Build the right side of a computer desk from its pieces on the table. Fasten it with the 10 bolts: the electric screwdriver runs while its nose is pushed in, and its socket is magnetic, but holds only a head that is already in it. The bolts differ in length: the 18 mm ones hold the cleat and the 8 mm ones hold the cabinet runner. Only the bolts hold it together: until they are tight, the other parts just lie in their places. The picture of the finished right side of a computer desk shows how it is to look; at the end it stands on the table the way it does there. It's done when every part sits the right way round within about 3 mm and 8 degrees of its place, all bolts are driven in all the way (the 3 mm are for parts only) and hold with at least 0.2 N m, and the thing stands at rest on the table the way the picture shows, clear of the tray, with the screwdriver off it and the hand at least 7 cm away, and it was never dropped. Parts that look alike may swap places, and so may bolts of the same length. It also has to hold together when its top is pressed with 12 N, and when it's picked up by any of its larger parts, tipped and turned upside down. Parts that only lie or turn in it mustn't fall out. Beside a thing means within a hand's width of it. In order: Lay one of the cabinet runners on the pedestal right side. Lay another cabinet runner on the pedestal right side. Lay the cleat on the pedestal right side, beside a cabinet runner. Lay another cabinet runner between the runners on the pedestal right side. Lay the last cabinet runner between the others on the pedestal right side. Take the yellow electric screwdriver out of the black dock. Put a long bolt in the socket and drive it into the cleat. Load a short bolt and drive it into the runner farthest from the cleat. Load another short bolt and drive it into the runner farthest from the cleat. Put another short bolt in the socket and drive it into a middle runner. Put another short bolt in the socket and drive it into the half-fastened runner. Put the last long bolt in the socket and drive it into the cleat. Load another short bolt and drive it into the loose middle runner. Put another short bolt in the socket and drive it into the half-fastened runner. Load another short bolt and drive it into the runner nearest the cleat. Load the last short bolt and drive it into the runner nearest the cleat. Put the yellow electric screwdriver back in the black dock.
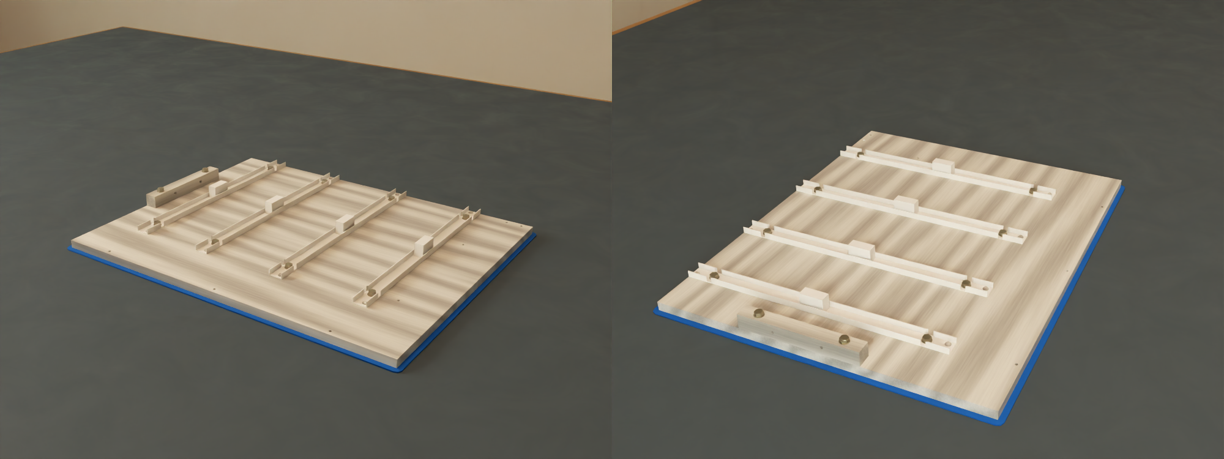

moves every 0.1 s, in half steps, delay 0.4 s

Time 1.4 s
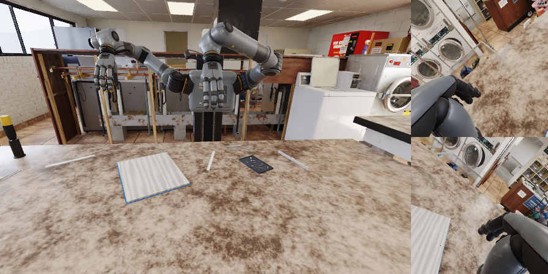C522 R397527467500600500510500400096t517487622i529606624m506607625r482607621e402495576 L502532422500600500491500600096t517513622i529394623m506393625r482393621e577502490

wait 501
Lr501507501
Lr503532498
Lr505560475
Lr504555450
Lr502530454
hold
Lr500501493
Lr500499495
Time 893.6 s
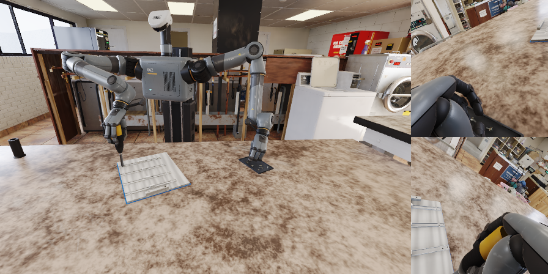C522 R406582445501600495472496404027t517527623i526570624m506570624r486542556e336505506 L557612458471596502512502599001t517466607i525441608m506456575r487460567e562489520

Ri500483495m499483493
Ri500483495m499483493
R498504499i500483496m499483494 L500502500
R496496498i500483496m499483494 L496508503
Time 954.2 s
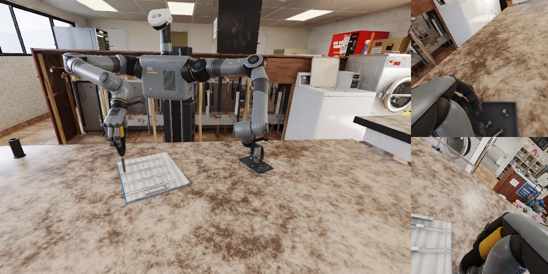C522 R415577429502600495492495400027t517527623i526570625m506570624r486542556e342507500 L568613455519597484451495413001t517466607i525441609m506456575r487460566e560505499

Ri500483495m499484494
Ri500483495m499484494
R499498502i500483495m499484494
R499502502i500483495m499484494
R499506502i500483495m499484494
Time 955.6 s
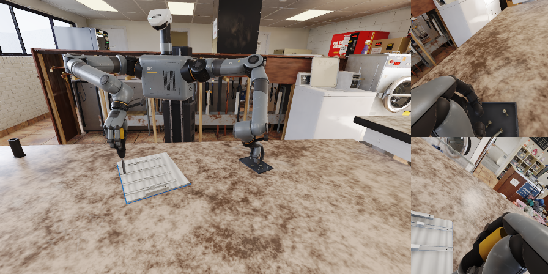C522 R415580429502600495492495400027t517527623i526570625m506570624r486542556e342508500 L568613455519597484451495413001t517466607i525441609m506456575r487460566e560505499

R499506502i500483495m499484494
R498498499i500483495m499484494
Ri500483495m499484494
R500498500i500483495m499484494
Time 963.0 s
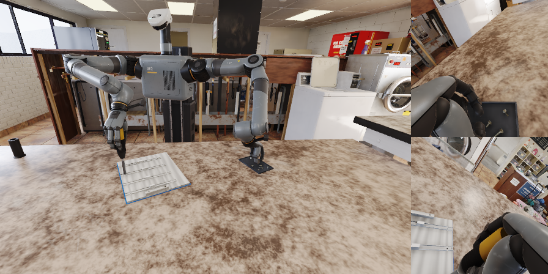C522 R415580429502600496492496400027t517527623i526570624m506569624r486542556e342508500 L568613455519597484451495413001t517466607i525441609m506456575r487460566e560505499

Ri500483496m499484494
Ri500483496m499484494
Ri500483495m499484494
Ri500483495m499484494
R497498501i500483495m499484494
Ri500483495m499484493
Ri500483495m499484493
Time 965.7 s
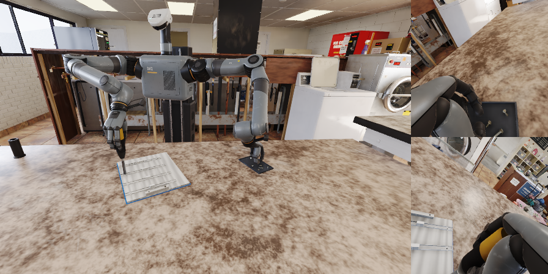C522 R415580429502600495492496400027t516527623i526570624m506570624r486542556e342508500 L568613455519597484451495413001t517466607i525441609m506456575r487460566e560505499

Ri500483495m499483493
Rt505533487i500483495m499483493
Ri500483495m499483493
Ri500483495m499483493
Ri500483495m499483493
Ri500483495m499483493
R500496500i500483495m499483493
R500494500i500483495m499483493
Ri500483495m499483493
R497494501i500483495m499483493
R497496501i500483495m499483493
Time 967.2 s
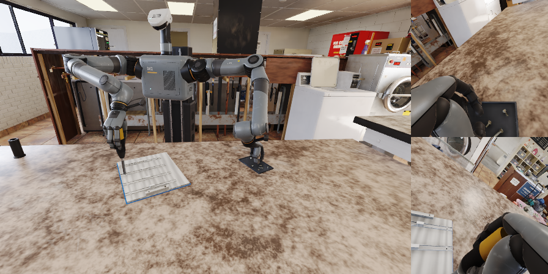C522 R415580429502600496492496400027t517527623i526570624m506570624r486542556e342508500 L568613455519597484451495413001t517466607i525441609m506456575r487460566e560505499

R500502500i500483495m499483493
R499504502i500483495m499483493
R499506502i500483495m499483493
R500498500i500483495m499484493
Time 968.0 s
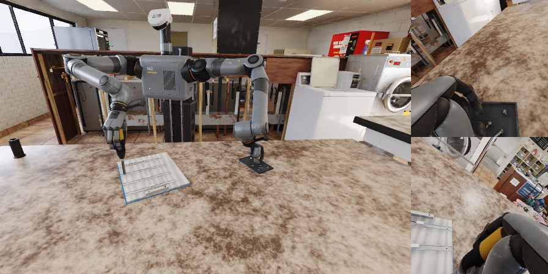C522 R415580429502600495492495400027t517527623i526570624m506570624r486542556e342508500 L568613455519597484451495413001t517466607i525441609m506456575r487460566e560505499

Ri500483495m499484494
Ri500483495m499484494
Ri500483495m499484494
Ri500483495m499484494
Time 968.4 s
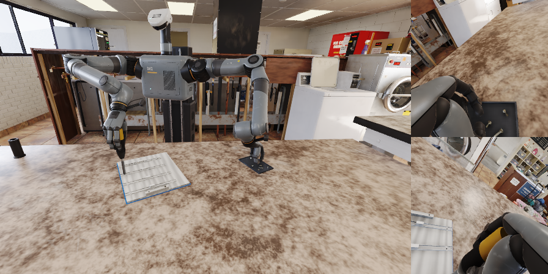C522 R415580429502600496492496400027t517527623i526570624m506569624r486542556e342508500 L568613455519597484451495413001t517466607i525441609m506456575r487460566e560505499

Ri500483495m499484494
Ri500483495m499484494
Ri500483495m499484494
Ri500483495m499484494
Rt504533487i500483495m499484494
Ri500483495m499484494
Ri500483495m499484494
Ri500483495m499484494
Ri500483495m499484494
Ri500483495m499484494
Ri500483495m499484494
Ri500483495m499484494
Ri500483495m499484494
Ri500483495m499484494
Ri500483495m499484494
Ri500483495m499484494
Ri500483495m499484494
Ri500483495m499484494
Ri500483495m499484494
Ri500483495m499484494
Ri500483495m499484494
Ri500483495m499484494
Ri500483495m499484494
Ri500483495m499484494
Ri500483495m499484494
Ri500483495m499484494
Ri500483495m499484494
Ri500483495m499484494
R499498502i500483495m499484494
R501498503i500483495m499484494
R503498504i500483495m499484494
R505498504t503533487i500483495m499484494
Ri500483495m499484494
R496500500i500483495m499484494
R490500497i500483495m499484493
R497498496t505533487i500483495m499483493
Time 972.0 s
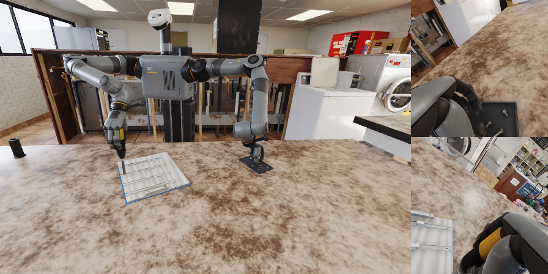C522 R415580429502600495492496400027t517527623i526570624m506569624r486542556e342508500 L568613455519597484451495413001t517466607i525441609m506456575r487460566e560505499

R507498499i500483495m499483493
R504498502i500483495m499483493
R496498503i500483495m499484493
R498498499i500483495m499484493
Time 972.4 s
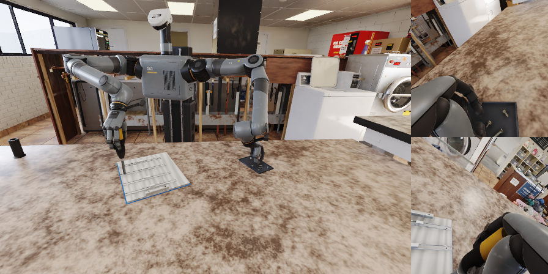C522 R414580429502600496492496400027t516527623i526570624m506570624r486542556e342508500 L568613455520597484451495413001t517466607i525441609m506456575r487460566e560505499

R502498496i500483495m499484493
R502498501i500483495m499484494
R499500506i500483495m499484494
R497500501i500483495m499484494
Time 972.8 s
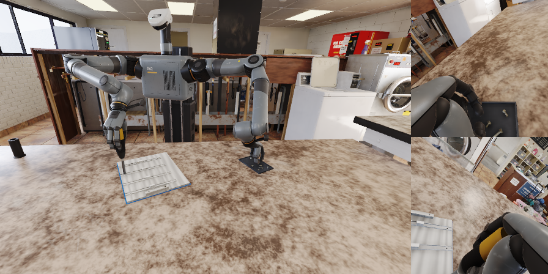C522 R415580429502600496492496400027t517527623i526570624m506570624r486542556e342508500 L568613455519597484451495413001t517466607i525441609m506456575r487460566e560505499

R498500495i500483495m499484494
R503500499i500483495m499484494
R505500504i500483495m499484493
R499500502i500483495m499484493
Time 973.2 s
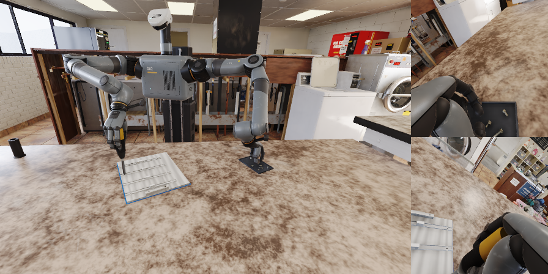C522 R415580429502600495492496400027t517527623i526570624m506570624r486542556e342508500 L568613455519597484451495413001t517466607i525441609m506456575r487460566e560505499

R494500499i500483495m499484494
Ri500483495m499484494
R502500501i500483495m499484494
Ri500483495m499484494
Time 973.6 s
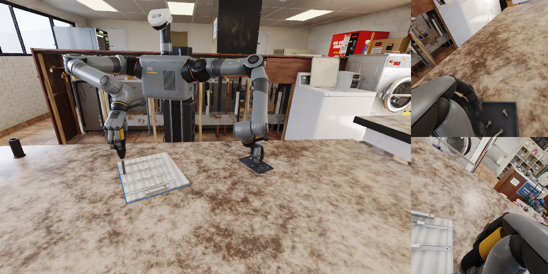C522 R415580429502600495492496400027t517527623i526570624m506570624r486542556e342508500 L568613455519597484451495413001t517466607i525441609m506456575r487460566e560505499

Ri500483495m499484494
Ri500483495m499484494
Ri500483495m499484494
Ri500483495m499484494
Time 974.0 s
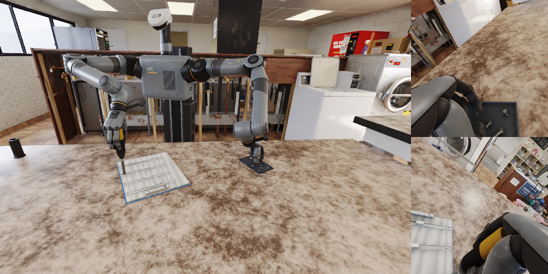C522 R415580429502600495492496400027t517527623i526570624m506570624r486542556e342508500 L568613455520597484451495413001t517466607i525441609m506456575r487460566e560505499

Ri500483495m499484494
Ri500483495m499484494
Ri500483495m499484494
Ri500483495m499484494
Ri500483495m499484494
Ri500483495m499484494
Ri500483495m499484494
Ri500483495m499484494
Ri500483495m499484494
Ri500483495m499484494
Ri500483495m499484494
Ri500483495m499484494
Ri500483495m499484494
Ri500483495m499484494
Ri500483495m499484494
Ri500483495m499484494
Ri500483495m499484494
Ri500483495m499484494
Ri500483495m499484494
Ri500483495m499484494
Ri500483495m499484494
Ri500483495m499484494
Ri500483495m499484494
Ri500483495m499484494
Rt505533487i500483495m499484494
Ri500483495m499484494
Ri500483495m499484494
Ri500483495m499484494
Ri500483495m499484494
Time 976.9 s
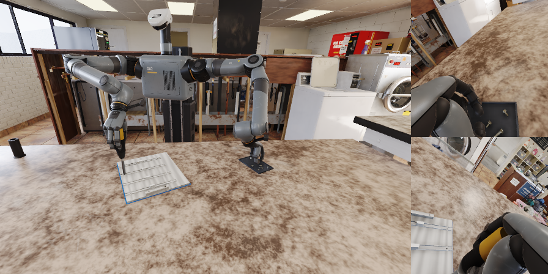C522 R415580429502600495492496400027t517527623i526570624m506570624r486542556e342508500 L568613455519597484451495413001t517466607i525441609m506456575r487460566e560505499

Ri500483495m499484494
Ri500483495m499484494
R500502500i500483495m499484494
R500506500i500483495m499484494
R500508500i500483495m499484494
R500510500t504533487i500483495m499484494
Ri500483495m499484494
Ri500483495m499484494
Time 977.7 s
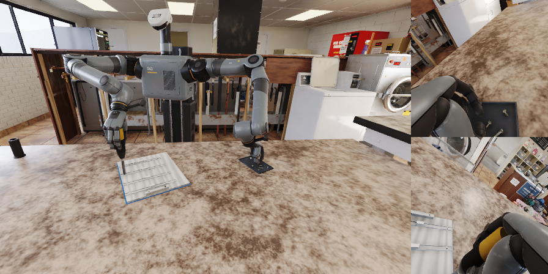C522 R415580429502600495492495400027t517527623i526570624m506569624r486542556e342508500 L568613455519597484451495413001t517466607i525441609m506456575r487460566e560505499

R497508501i500483495m499484494
Ri500483495m499484494
Ri500483495m499484494
Ri500483495m499484494
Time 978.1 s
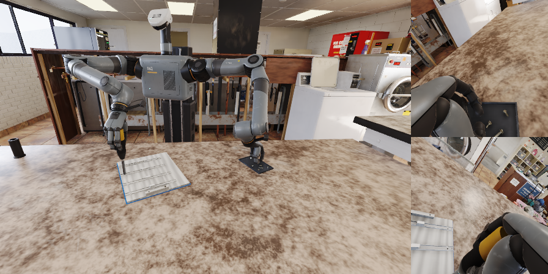C522 R415581429502600495492495400027t517527623i526570624m506570624r486542556e342509500 L568613455519597484451495413001t517466607i525441609m506456575r487460566e560505499

R498508499i500483495m499484494
Ri500483495m499484494
Ri500483495m499484494
R499508502i500483495m499484494
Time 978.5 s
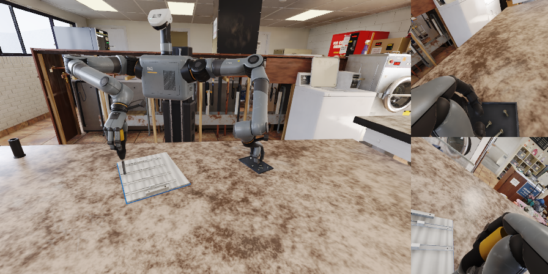C522 R415581429502600495492495400027t517527623i526570624m506570624r486542556e342509500 L568613455519597484451495413001t517466607i525441609m506456575r487460566e560505499

Ri500483495m499484494
Ri500483495m499484494
R498508499i500483495m499484494
Ri500483495m499484494
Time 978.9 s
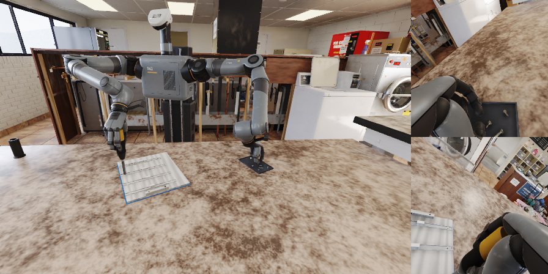C522 R415581429502600495492495400027t517527623i526570624m506570624r486542556e342509500 L568613455519597484451495413001t517466607i525441609m506456575r487460566e560505499

Ri500483495m499484494
R497508501i500483495m499484494
Ri500483495m499484494
Ri500483495m499484494
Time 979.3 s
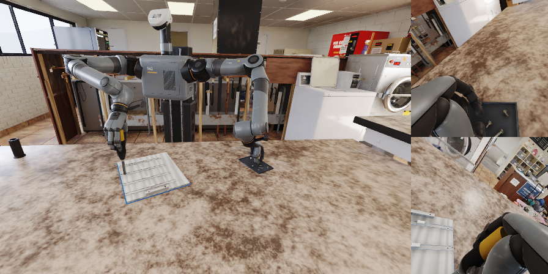C522 R415582429502600495492495400027t517527623i526570624m506570624r486542556e342509500 L568613455519597484451495413001t517466607i525441609m506456575r487460566e560505499

R500508500i500483495m499484494
Ri500483495m499484494
R497508501i500483495m499484494
R497508501i500483495m499484494
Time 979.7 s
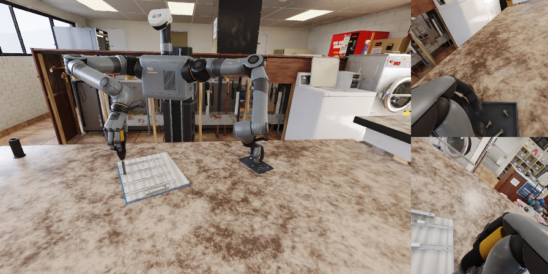C522 R415582429502600495492495400027t517527623i526570624m506570624r486542556e342509500 L568613455519597484451495413001t517466607i525441609m506456575r487460566e560505499

Ri500483495m499484494
Ri500483495m499484494
R498508499i500483495m499484494
Ri500483495m499484494
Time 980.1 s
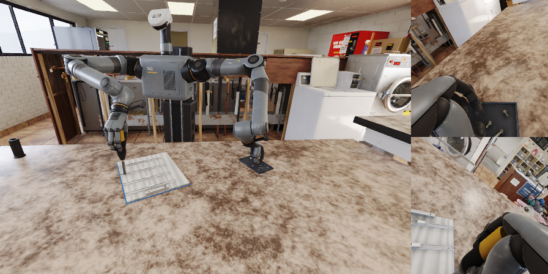C522 R415582429502600495492495400027t517527623i526570624m506570624r486542556e342509500 L568613455519597484451495413001t517466607i525441609m506456575r487460566e560505499

Ri500483495m499484494
R497508501t511533488i500485496m499481493
Rt514533488i500485496m499480493
Ri500484495m499482493
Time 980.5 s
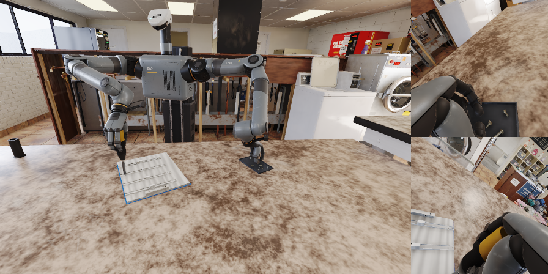C522 R415582429502600495492495400027t514527623i526570624m506571624r486542556e342509500 L568613455519597484451495413001t517466607i525441609m506456575r487460566e560505499

R497508501t506533487i500483495m499483494
Ri500483495m499484494
Ri500483495m499484494
Rt503533487i500483495m499484494
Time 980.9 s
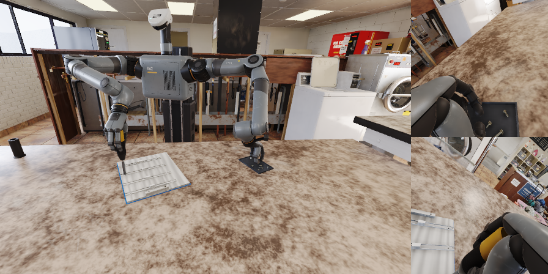C522 R415582429502600495492495400027t517527623i526570624m506569624r486542556e342509500 L568613456519597484451495413001t517466607i525441609m506456575r487460566e560505499

Ri500483495m499484494
Ri500483495m499484494
Ri500483495m499484494
Ri500483495m499484494
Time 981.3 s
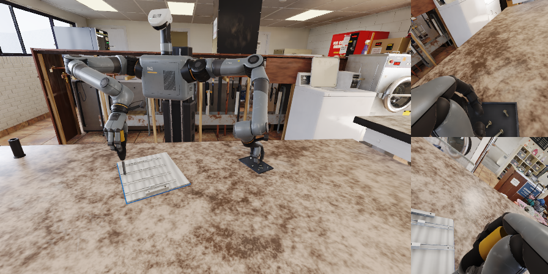C522 R415582429502600495492495400027t518527623i526570624m506569624r486542556e342509500 L568613455519597484451495413001t517466607i525441609m506456575r487460566e560505499

Ri500483495m499484494
Ri500483495m499484494
Ri500483495m499484494
Ri500483495m499484494
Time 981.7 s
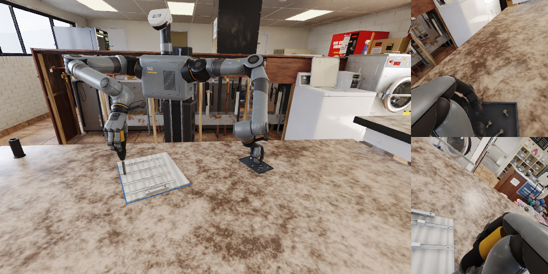C522 R415582429502600495492495400027t518527623i526570624m506569624r486542556e342509500 L568613455519597484451495413001t517466607i525441609m506456575r487460566e560505499

Ri500483495m499484494
Ri500483495m499484494
Ri500483495m499484494
Ri500483495m499484494
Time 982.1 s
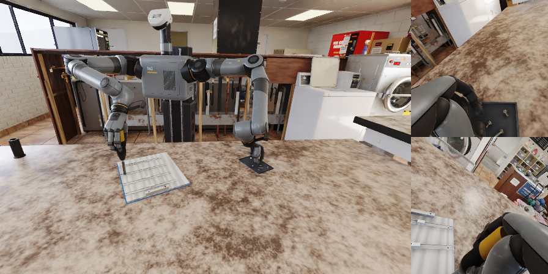C522 R415582429502600495492495400027t518527623i526570624m506569624r486542556e342509500 L568613455519597484451495413001t517466607i525441609m506456575r487460566e560505499

Ri500483495m499484494
Ri500483495m499484494
Ri500483495m499484494
Rt503533487i500483495m499484494
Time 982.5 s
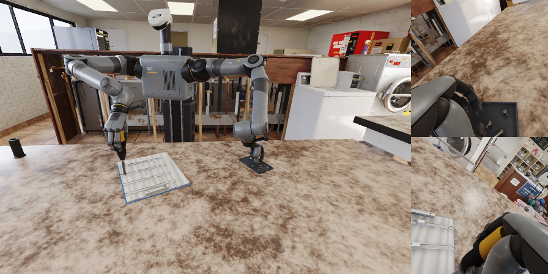C522 R415582429502600495492495400027t518527623i526570624m506569624r486542556e342509500 L568613455519597484451495413001t517466607i525441609m506456575r487460566e560505499

Ri500483495m499484494
Ri500483495m499484494
Ri500483495m499484494
Ri500483495m499484494
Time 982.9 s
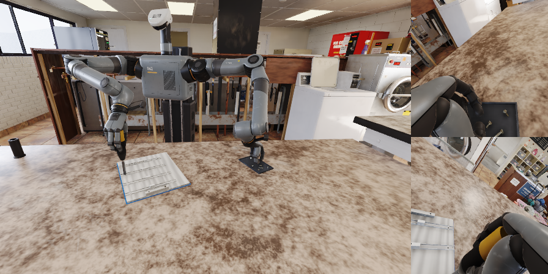C522 R415582429502600495492495400027t518527623i526570624m506569624r486542556e342509500 L568613455519597484451495413001t517466607i525441609m506456575r487460566e560505499

Ri500483495m499484494
Ri500483495m499484494
Ri500483495m499484493
Ri500483495m499484493
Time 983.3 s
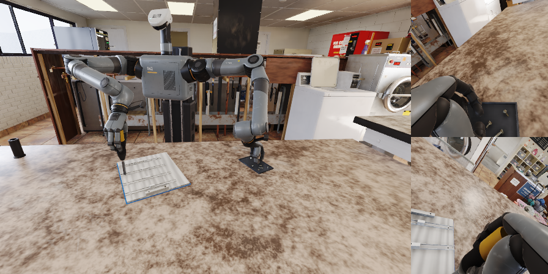C522 R415582429502600495492495400027t517527623i526570624m506570624r486542556e342509500 L568613455519597484451495413001t517466607i525441609m506456575r487460566e560505499

Ri500483495m499484494
R498508499i500483495m499484494
Ri500483495m499483494
Ri500483495m499483494
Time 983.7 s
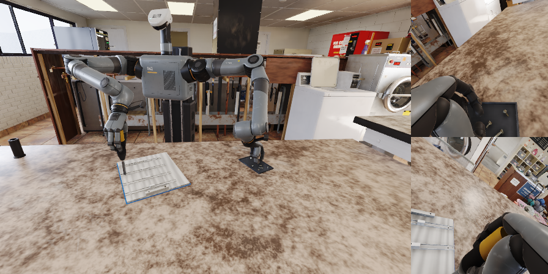C522 R415582429502600495492495400027t517527623i526570624m506570624r486542556e342509500 L568613455519597484451495413001t517466607i525441609m506456575r487460566e560505499

Ri500483495m499483493
Ri500483495m499483493
Ri500483495m499483493
Ri500483495m499483493
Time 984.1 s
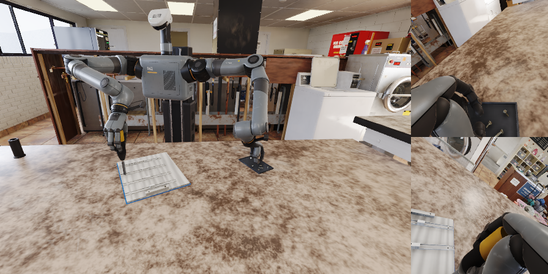C522 R415582429502600495492495400027t517527623i526570624m506570624r486542556e342509500 L568613455519597484451495413001t517466607i525441609m506456575r487460566e560505499

Ri500483495m499483493
Rt505533487i500483495m499483494
Ri500483495m499483494
Ri500483495m499483494
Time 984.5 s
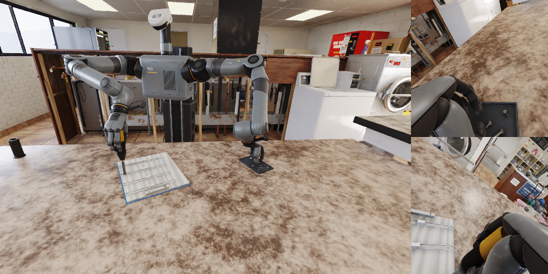C522 R415582429502600495492495400027t517527623i526570624m506570624r486542556e342509500 L568613455519597484451495413001t517466607i525441609m506456575r487460566e560505499

Ri500483495m499483493
R497506501i500483495m499483493 Lt500502500i500498500
R500498500i500483495m499483493 L503506499500498500500
R500488500i500483495m499483494 L505514498501496498500
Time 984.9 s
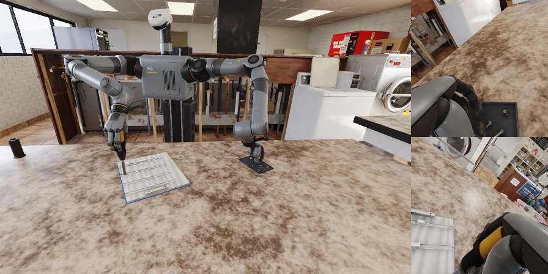C522 R415582429502600495492495400027t517527623i526570624m506570624r486542556e342509500 L568613455519597484451495413001t517466607i525441609m506456575r487460566e560505499

R498478499i500483495m499483494 L505520498501494498500
R499466497i500483496m499484494 L504520500
R500462500i500483495m499484493 L504512502500498500500
R501474503i500483495m499483493 L501508503
